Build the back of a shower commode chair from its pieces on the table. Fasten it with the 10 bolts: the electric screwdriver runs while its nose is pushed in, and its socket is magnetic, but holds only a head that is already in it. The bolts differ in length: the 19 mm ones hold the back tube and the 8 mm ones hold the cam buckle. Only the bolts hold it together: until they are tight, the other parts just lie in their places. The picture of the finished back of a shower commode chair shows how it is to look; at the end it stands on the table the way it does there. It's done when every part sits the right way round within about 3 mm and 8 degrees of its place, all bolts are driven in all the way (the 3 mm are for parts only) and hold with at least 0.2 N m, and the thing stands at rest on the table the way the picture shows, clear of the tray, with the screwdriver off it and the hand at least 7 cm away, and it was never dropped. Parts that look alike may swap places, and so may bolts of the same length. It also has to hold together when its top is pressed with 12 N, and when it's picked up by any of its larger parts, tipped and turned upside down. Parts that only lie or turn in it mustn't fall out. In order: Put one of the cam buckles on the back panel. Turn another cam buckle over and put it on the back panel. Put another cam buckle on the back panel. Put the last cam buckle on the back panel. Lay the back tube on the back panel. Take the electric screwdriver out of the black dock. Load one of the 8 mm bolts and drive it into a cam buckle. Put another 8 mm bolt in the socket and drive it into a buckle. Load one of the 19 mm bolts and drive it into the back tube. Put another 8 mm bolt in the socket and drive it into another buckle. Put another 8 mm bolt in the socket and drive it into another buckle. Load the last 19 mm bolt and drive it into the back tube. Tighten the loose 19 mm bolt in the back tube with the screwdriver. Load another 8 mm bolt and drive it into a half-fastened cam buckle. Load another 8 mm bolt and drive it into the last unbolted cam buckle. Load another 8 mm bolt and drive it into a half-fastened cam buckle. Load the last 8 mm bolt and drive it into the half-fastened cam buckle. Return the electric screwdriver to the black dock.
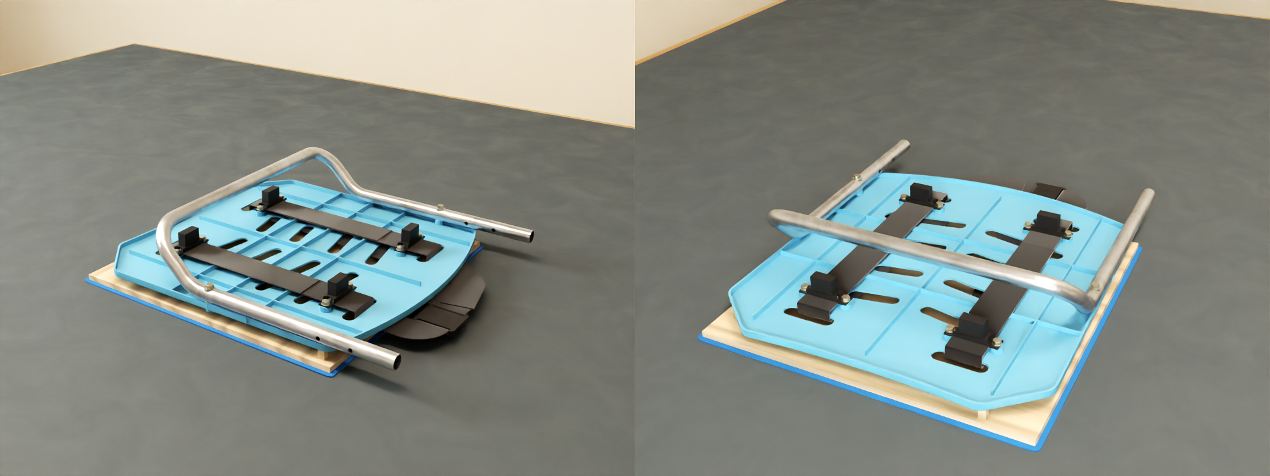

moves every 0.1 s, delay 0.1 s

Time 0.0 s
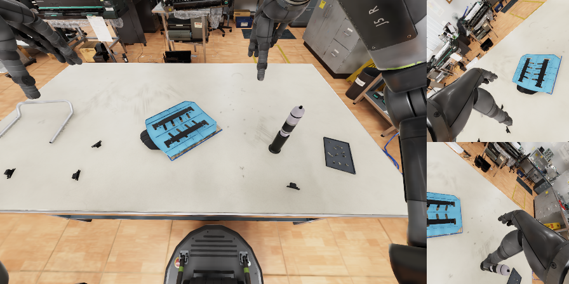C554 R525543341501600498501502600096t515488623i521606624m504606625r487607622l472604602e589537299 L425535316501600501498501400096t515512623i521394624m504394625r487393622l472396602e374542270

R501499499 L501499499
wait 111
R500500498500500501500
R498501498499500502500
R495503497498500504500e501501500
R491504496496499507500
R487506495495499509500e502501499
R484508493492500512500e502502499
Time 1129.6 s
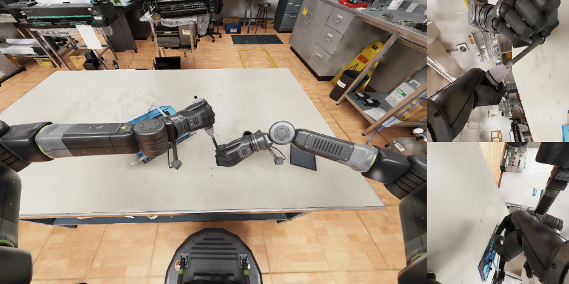C553 R504613323438559552436502423000t519539606i519552608m507545564r490542558l479541552e613574280 L491585347506544590402520497000t536437603i520464570m505466570r491469565l478471564e389557290

hold
hold
hold
Lm500488489
hold
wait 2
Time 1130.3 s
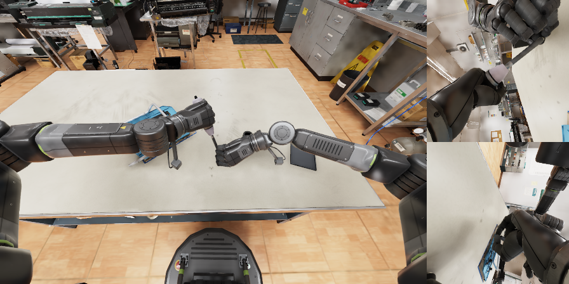C553 R504613323438559552436502423000t519539606i519552608m507545564r490542558l479541552e613574280 L491585347506544590402520497000t536437603i520464570m505466570r491469565l478471564e389557290

Rt500508495i501492495m500500501r499500501l500500501 L500499499
Rt501516490i503486489
Rt502521485i503481484r500501500 L500502501499500500500
Rt503521485m500500499r500501498l500501499 L501505502496501499500
Rm500500498l500501498 L501509503494501498500r499487488
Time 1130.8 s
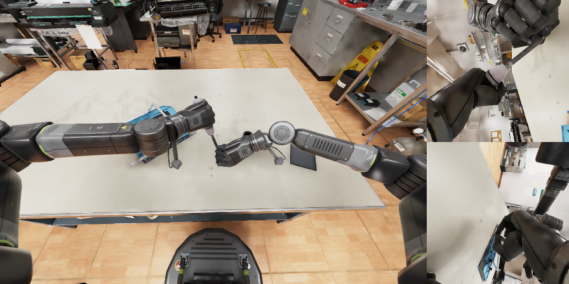C553 R504613323438559552436502423000t517540606i520552608m507545565r490542558l478541553e613574280 L491586347506544590402520497000t536437603i520464570m505466570r491469565l478471564e389557290

L501510502494502498500
L502510500495502498500
L502509498497501499500m500488490
Rr500501499 L502506497l500488483
Rm500500499 L502504496
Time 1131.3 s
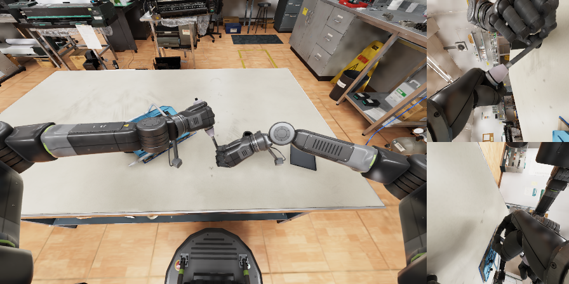C553 R504614323438559552436501423000t520540606i519552608m507545563r490543556l478542551e613574279 L492590348509551586403523497000t536437603i520464570m506466570r491469565l478471564e390559290

hold
hold
Rt501517487i504483486
Rt501518487i504482486
hold
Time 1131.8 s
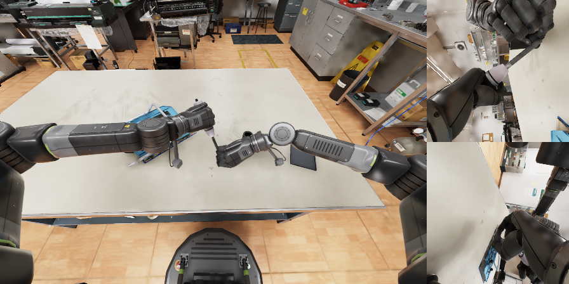C553 R504614323438559552436501423000t520542606i520550607m507545562r490543556l478542551e614574279 L492591349509551586403523497000t536437603i520464570m506466570r491469565l479471563e390559290

Ri504483487 Ll500488484
Rt500514490i503487490m500500501r500500501 Lr498487489
Rt500513491i503488491m500500502r500499501l500499501 L502498496
Rt499507495i501495495m500499504r500500503l500500502 L500494498
Rt498498499i500504499m500499509r500498506l500499504 L499491499
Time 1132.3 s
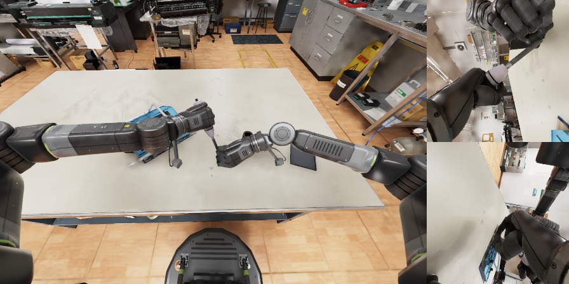C553 R504614323438559552436501423000t520542606i519550607m507544565r490543557l478541552e614574279 L492590349509551586403523497000t536437603i520464570m506466570r491469565l479470564e389558289

R498497501t498494500i499508500m500500506r500498508l501499504 L498489499501500500500m500488489
Rt498493501i499507501m500500503 L498488498502499501500l499489484e500492500
Rm500500502r500499503l500500502 L497486498503497501500
Rr500500502l500500502 L495486498502494503500
Rm500500502r500500501 L493486497500488505500
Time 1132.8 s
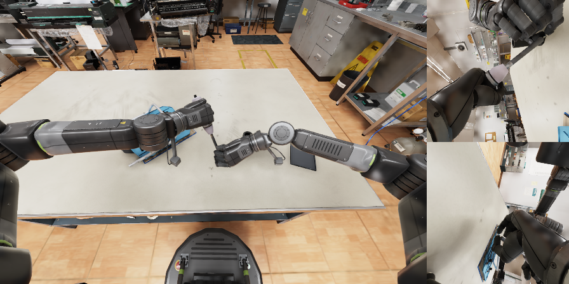C553 R504613324438559552436502423000t518536606i518558608m507543572r490540565l478540557e613574280 L491586349507548587402522496000t536437603i520464570m506466570r491469565l478471564e389556289

Rm499500502 L490484496498483508500
R501499499l500500501 L489482494497480509500e519476515
L488480493497479509500m499488489
Rl500499501 L489481492497479508500
Rl501499501 L491484492498482507500
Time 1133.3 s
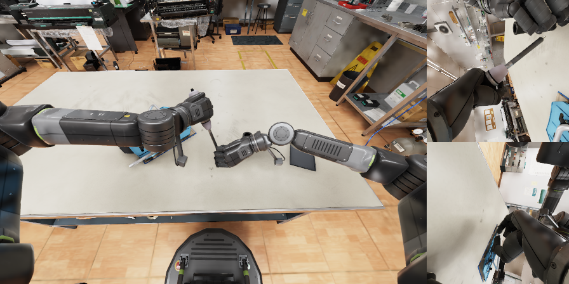C553 R504614324438559552436502423000t518536606i518558608m506543574r490540566l478540559e613575280 L484579347474549583406508466000t536437603i520464570m505466570r491469565l478471564e397547296

L494490495498489504500
L497495497499495502500r499487488
hold
hold
hold
